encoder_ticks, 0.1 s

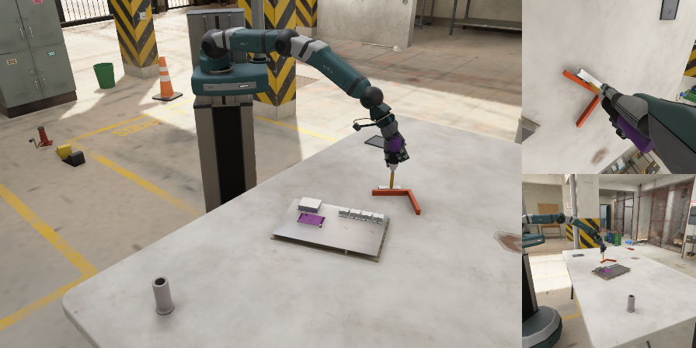R joints -52 77 43 21 -109, 583 615 144, 85 16 -51, -49 60 -63, 0, tips 72 92 78, 22 51 85, 5 42 72. Torso joints 716. Base. Camera 1847 144 815, -88 1 -48, 3 100 -4
1454,2929,2535,2291,809,0,72,92,78,22,51,85,5,42,72,716,0,0,2048

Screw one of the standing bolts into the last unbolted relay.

1455,2927,2539,2290,808,0,64,96,80,22,49,79,5,43,66,716,0,0,2048
